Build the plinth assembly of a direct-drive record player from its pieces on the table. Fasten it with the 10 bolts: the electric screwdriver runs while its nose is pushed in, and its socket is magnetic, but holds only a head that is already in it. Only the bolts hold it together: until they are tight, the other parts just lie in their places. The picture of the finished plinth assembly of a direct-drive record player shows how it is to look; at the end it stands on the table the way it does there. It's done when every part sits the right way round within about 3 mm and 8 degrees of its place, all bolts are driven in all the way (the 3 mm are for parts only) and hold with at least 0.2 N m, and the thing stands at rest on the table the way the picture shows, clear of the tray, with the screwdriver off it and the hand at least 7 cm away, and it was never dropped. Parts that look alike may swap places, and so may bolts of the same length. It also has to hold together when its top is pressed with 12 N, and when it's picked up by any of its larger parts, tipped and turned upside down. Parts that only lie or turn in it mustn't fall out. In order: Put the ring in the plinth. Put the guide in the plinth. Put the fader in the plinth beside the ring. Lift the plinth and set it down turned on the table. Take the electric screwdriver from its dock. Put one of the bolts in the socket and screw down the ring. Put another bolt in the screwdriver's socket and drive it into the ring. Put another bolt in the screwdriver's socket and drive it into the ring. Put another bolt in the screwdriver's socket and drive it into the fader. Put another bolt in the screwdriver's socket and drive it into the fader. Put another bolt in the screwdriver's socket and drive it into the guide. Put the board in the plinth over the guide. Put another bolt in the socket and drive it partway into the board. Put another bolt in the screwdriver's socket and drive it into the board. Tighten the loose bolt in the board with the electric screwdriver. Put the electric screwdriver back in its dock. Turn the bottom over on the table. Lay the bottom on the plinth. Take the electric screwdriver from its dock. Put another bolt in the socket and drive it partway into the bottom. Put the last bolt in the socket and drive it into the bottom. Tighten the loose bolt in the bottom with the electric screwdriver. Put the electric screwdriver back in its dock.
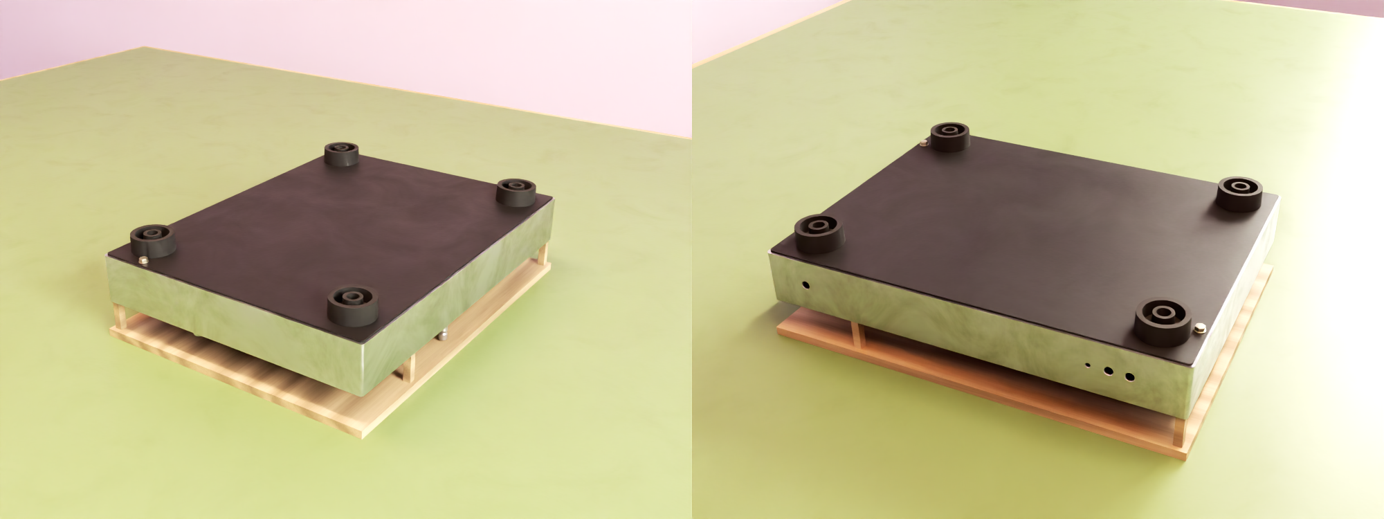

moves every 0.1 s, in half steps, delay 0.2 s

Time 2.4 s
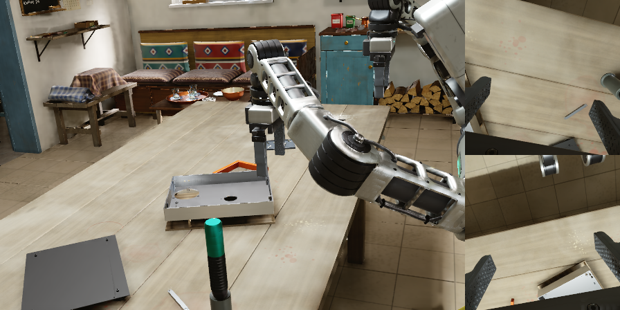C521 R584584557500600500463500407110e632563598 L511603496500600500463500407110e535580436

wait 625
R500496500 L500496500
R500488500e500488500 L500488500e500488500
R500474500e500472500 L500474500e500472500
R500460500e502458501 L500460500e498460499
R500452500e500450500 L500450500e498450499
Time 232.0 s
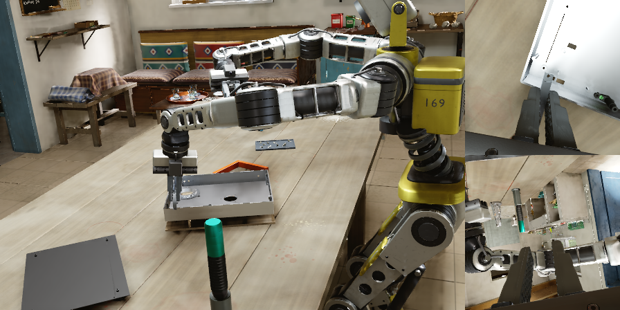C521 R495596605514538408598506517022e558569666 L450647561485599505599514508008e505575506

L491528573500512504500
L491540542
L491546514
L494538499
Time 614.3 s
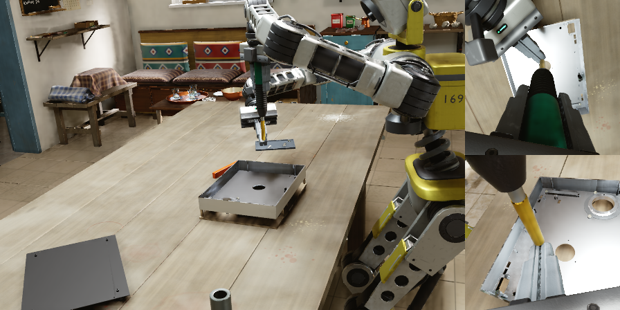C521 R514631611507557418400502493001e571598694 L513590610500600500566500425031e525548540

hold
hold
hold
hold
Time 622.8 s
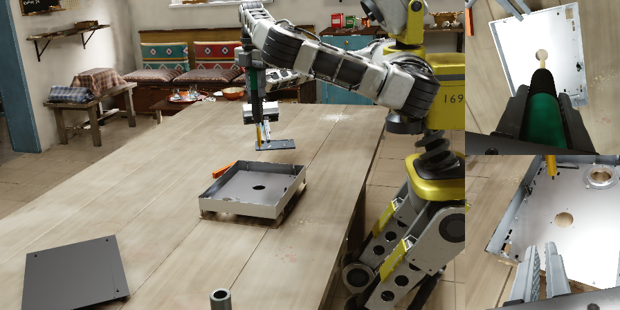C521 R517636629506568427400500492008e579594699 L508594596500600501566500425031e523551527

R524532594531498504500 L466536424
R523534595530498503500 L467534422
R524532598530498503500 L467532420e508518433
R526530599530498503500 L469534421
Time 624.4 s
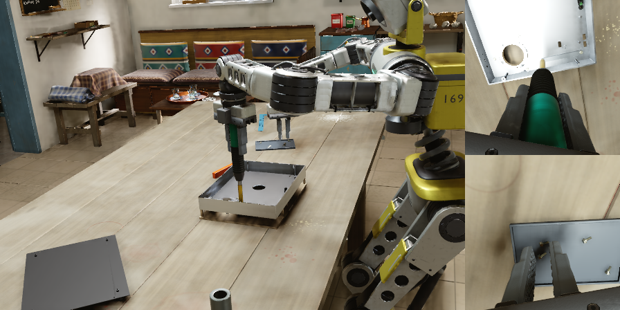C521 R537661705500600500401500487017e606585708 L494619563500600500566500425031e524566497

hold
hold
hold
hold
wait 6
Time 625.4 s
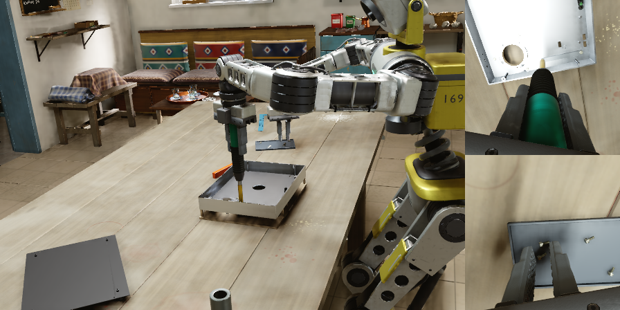C521 R537662705500600500401500487017e606586708 L494619563500600500566500425031e524566497

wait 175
L500500500
hold
L502500501
L501500503
L499500502
L500500500
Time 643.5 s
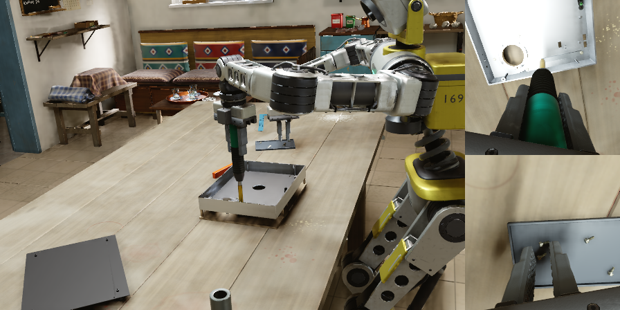C521 R537662705500600500401500487017e606586708 L494620563500600500566500425031e524566497

L500502500
hold
L499502497
L502502496
L503502499
hold
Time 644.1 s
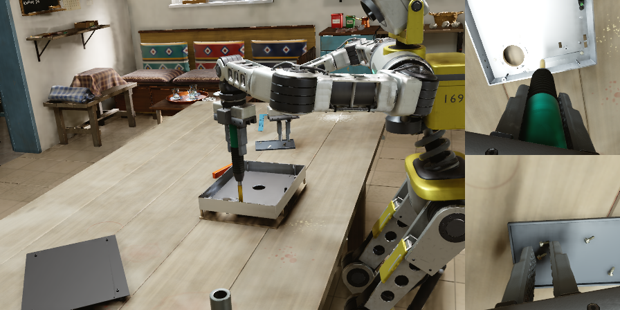C521 R537662705500600500401499487017e606586708 L494620563500600501566500425031e524566497

L501502503
hold
L500504500
L499506497
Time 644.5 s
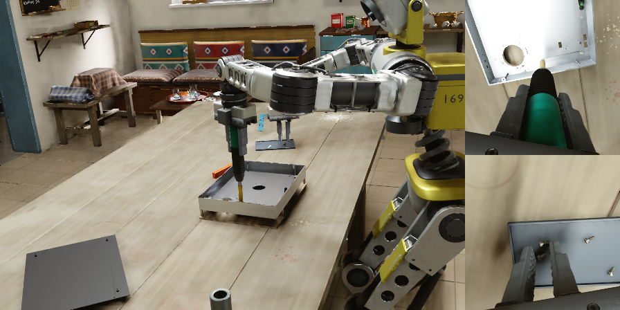C521 R537662705500600500401500487017e606586708 L494620563500600500566500425031e524566497

hold
hold
hold
hold
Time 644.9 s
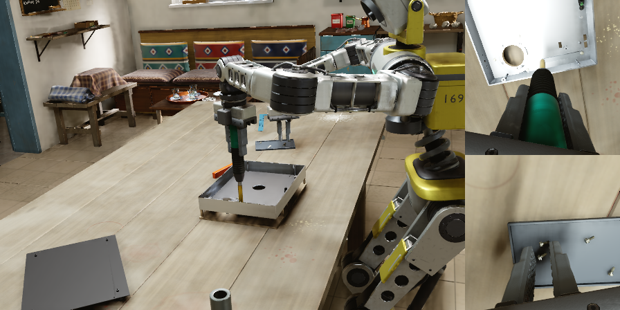C521 R537662705500600500401499487017e606586708 L494620563500600501566500425031e524566497

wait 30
L500502500
L501498498
L501494498
hold
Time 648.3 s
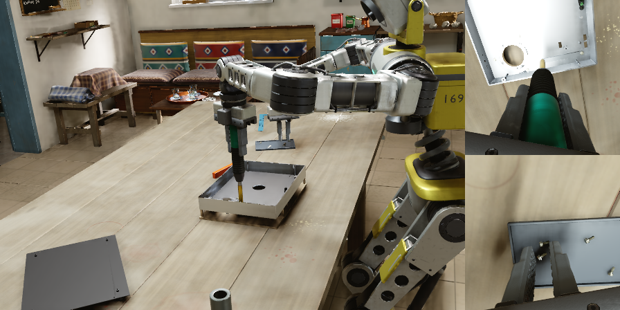C521 R537662705500600500401500487017e606586708 L494620563500600500566500425031e524566497

L500496500
R500500500 L500498500
L500500500
hold
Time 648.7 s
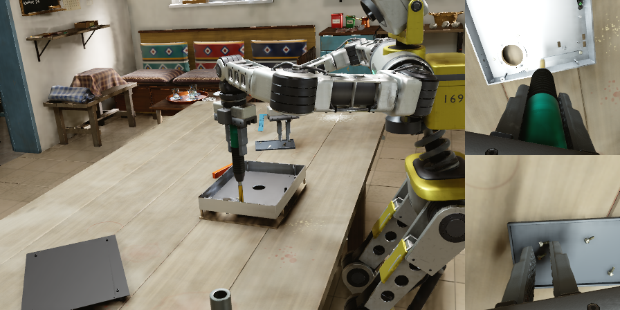C521 R537662705500600500401500487017e606586708 L494620562500600500566500425031e524566497

L501498498
L503498499
L502498501
L499498502
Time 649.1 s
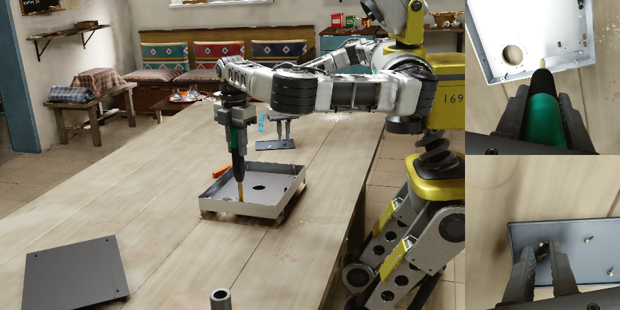C521 R537662705500600500401500487017e606586708 L494620562500600501566501425031e524566496

L497498501
L498498499
L499498497
L501500498
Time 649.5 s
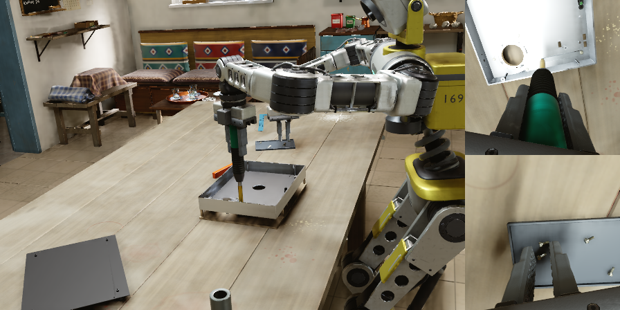C521 R537662705500600500401500487017e606586708 L494620562500600500566500425031e524566497

L502502501
hold
hold
hold
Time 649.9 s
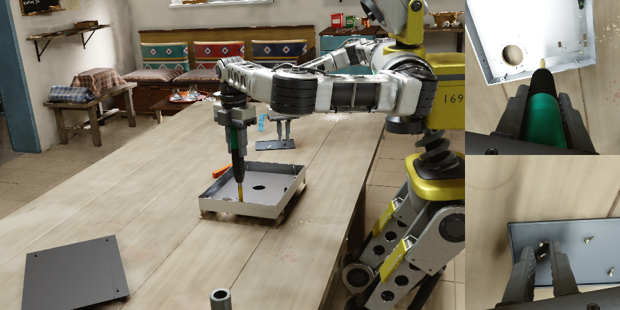C521 R537662705500600500401500487017e606586708 L494620562500600500566500425031e524567497

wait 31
L500500500
L500502500
L502502501
L501500503
hold
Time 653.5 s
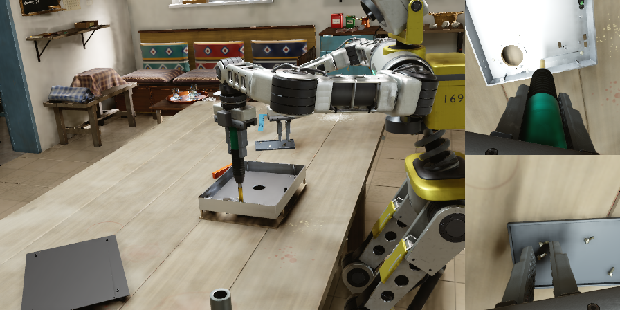C521 R537662705500600500401500487017e606586708 L494621562500600500566500425031e524567497

L498500499
hold
L500500496
L502500496
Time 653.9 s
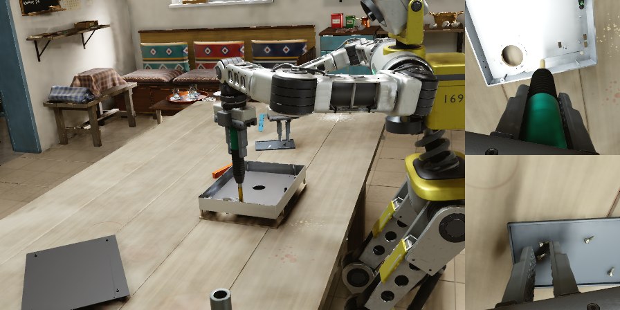C521 R537662705500600500401500487017e606586708 L494621563500600500566500425031e524567497

L503500499
L504500502
L501502503
L499502502
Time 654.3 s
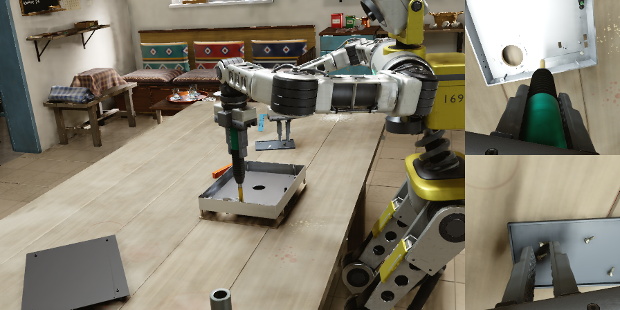C521 R537662705500600500401500487017e606586708 L494621562500600501566501425031e524567496

hold
hold
L501500498
hold
hold
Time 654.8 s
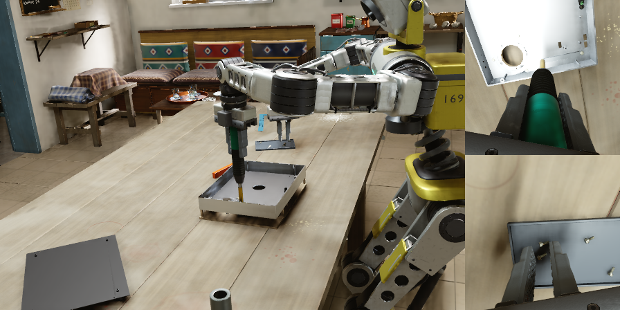C521 R537662705500600500401499487017e606586708 L494621563500600500566500425031e524567497

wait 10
R500502500 L500502500
R498508499 L500504500
R498514499 L500506500
R498514499 L500510500
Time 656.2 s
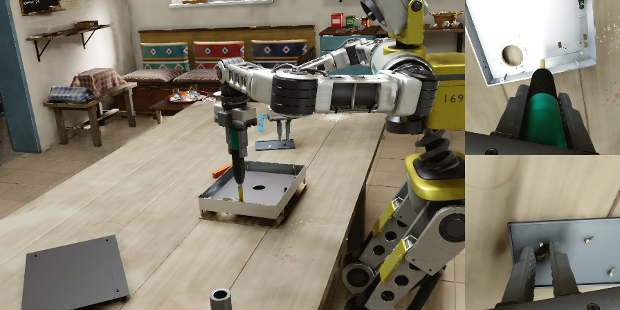C521 R537662705500600500401499487017e606586708 L494621562500600500566500425031e524567497

R500512500 L500510500
R500510500e496496500
R500510500
R498508499 L501508498
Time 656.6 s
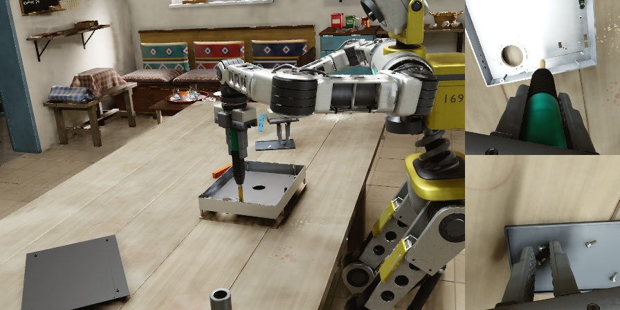C521 R537665705500600500401499487017e605587708 L494622562500600500566500425031e524567497

R501508498
R500506500 L498508499
R500506500
hold
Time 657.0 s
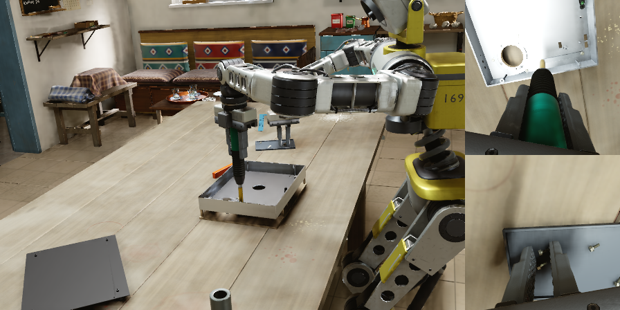C521 R537667704500600500401499487017e604586708 L494622562500600500566501425031e524567497

hold
R498500499500500500483
hold
hold
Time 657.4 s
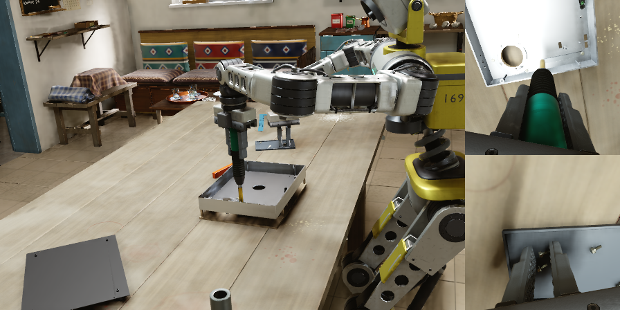C521 R537668704500600500401500487017e604586708 L494622562500600500566500425031e524567497

hold
hold
hold
hold
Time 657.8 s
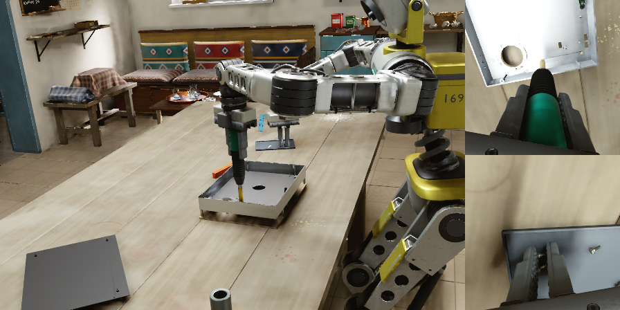C521 R537668704500600500401499487011e604587708 L494622562500600500566500425031e524567497

L501508498
R500498500500502500500
R500488500500506500500
R500480500500510500500 L500508500
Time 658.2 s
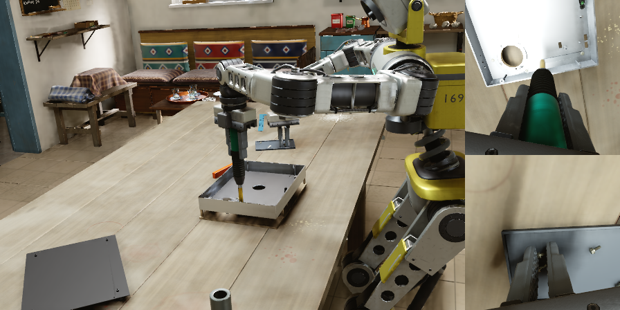C521 R537668704500600500401499487011e604586708 L494622562500600500566500425031e524567497

R498486499501520498500
R499496497501530498500
R497500496500534500500 L499510497
R499500497500534500500
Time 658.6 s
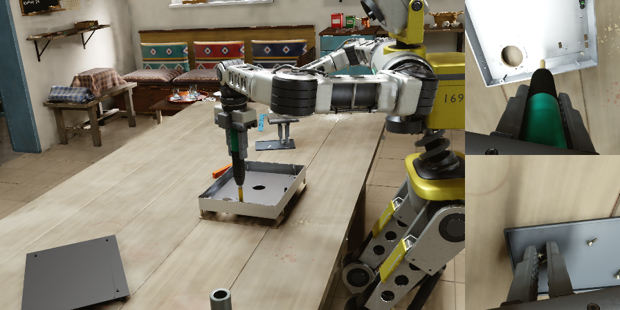C521 R537665704500600500400500499011e605586708 L494622562500600500566500425031e524567497

R497500496500534500500
R497500496500534500500 L500510500
R497502496500534500500
R497502496500532500500
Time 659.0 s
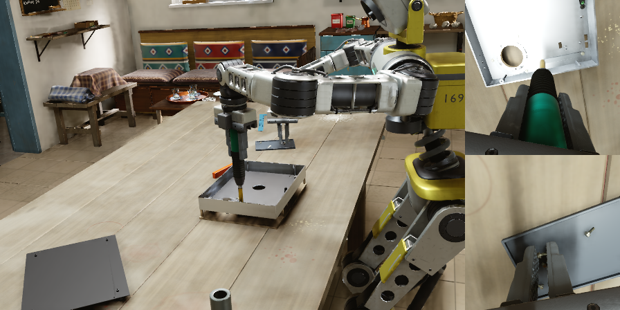C521 R537665704500600500402500521011e604586708 L494622562500600501566501425031e524567496

R499506497500524500500
R500510500500516500500
R500512500
R500512500500502500514
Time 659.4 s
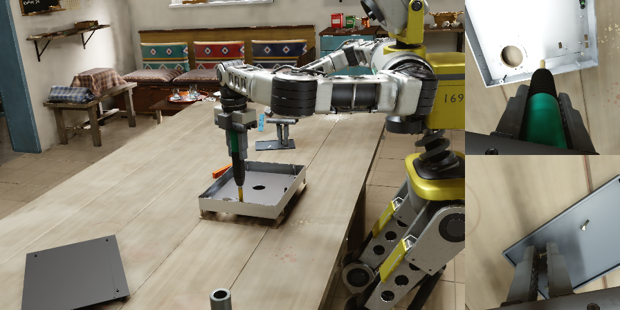C521 R536665703500600500410500543011e604586708 L494623562500600500566500425031e524568497

R500508500500500500506
hold
hold
hold
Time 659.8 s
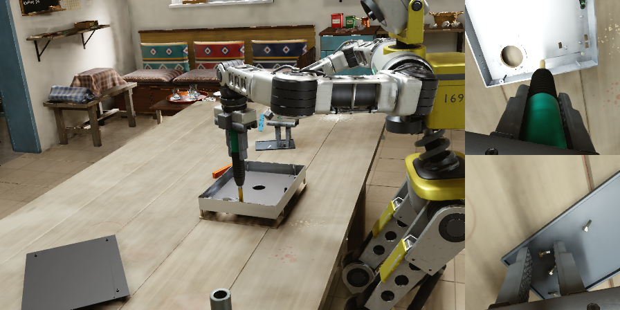C521 R536667703500600500411500546017e604587708 L494623562500600500566500425031e524568497

hold
hold
hold
hold
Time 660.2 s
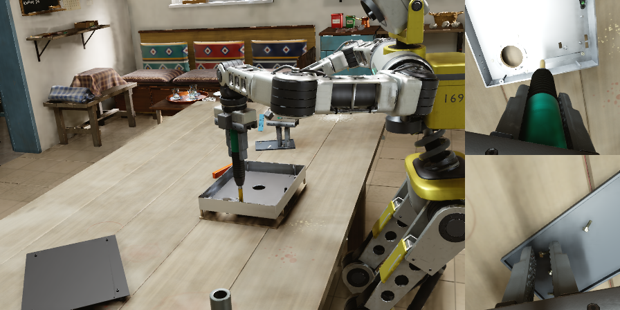C521 R536667703500600500411500546017e604587708 L494623562500600500566500425031e524568497

hold
hold
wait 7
L500502500500496500500
L500498500500492500500
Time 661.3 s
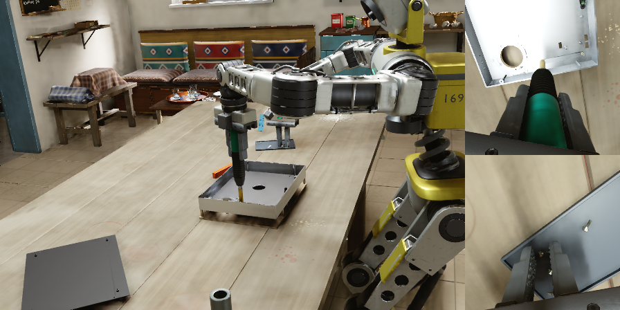C521 R536667703500600500411500546017e604587708 L494623562500600500566500425031e524568497

L498492499
L498488499
L500482500e501484503
L500476500
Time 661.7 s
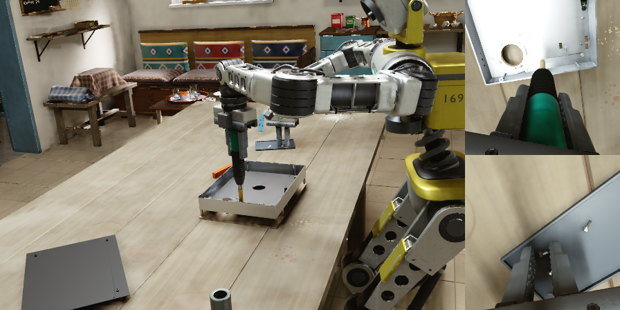C521 R536668703500600500411500546017e604587708 L494622562500600501569500427031e524567497

hold
hold
hold
L500496500
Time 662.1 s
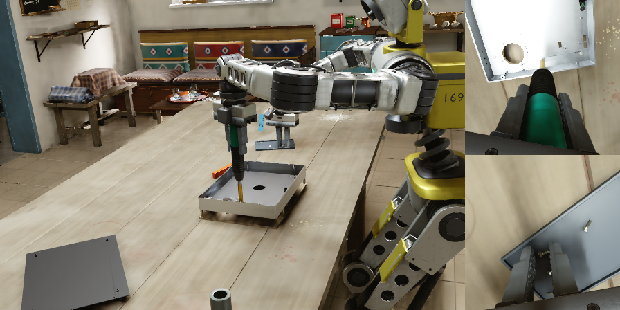C521 R536667703500600500411500546017e604587708 L494619562500600500569500427031e524565497

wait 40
R500494500 L500492500
R500478500500498500500 L500476500
R498468499500492500500 L503458504500498500500
R497478501502478501500 L507444517500492500500
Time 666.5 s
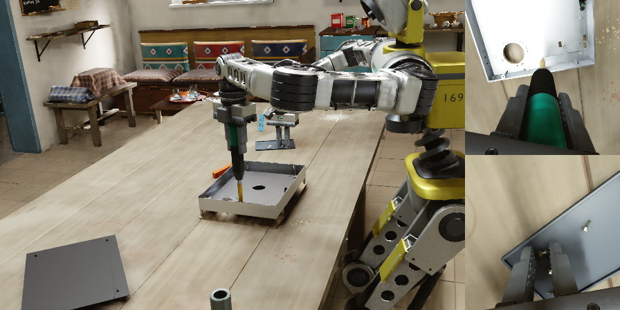C521 R536666703500600500411500546017e604587708 L494618562500600500569500427031e524565497

R497490501502466501500 L515438534500484500500
R497496501500462500500 L523438553500478500500
R497496501500462500496 L529442565500472500500
R497498501501464503500 L532444567500470500500
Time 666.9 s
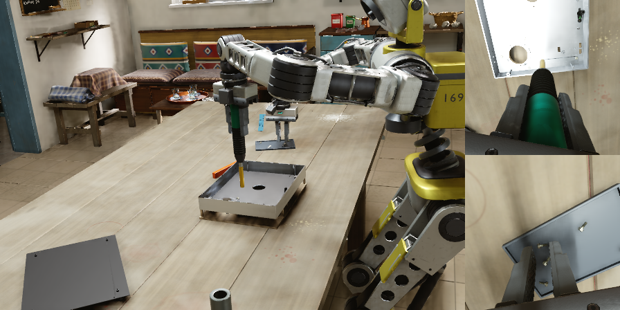C521 R536662703500600501403499525017e604586708 L497604569500600500576500435031e523558503

R499498502501464503500 L533446565500470500500
R499498502500462500506 L534448563500470500500e506460556
R497498501500462500500 L531448564500470500500
R497498501502464501500 L531448566500470500500
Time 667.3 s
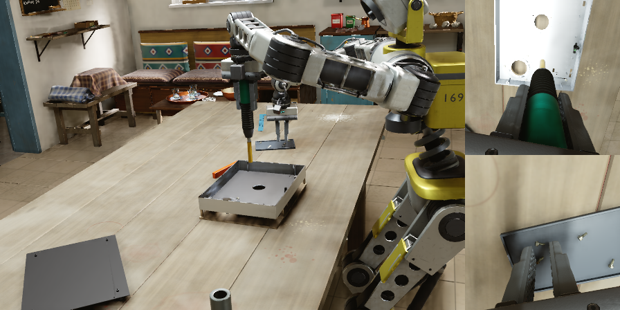C521 R535662704498600501400498501017e605585708 L503594582500600500588500452031e523552512

R497496501502464501500 L530450563500472500500
R497496501502462501500 L526458557499476502500
R497498501502462501500 L519466544501482503500
R499498502502464501500 L510478525502488501500
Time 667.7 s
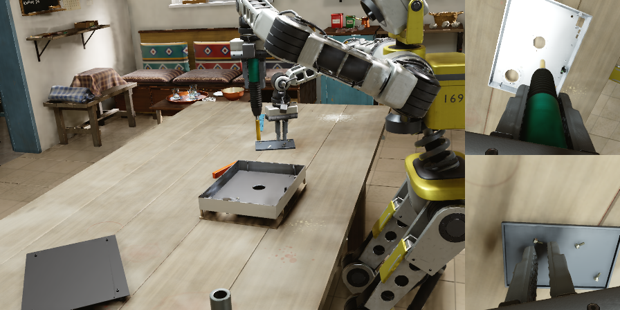C521 R535661704497600501405498469013e605586708 L510583597500600499597500474031e526543529

R499498502502464501500 L504488511
R497498501502464501500
R497498501503462499496 L501498503500500500500
R497498501503462499500e496492500 L500498500
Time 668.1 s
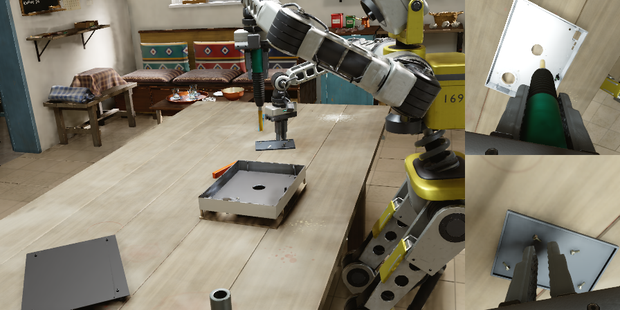C521 R534661704496600502415498447013e605586708 L512580600500600500598500480031e527542532

R497498501502464501500
R497496501502464501500
R499498502502464501500
R497500501502464501500
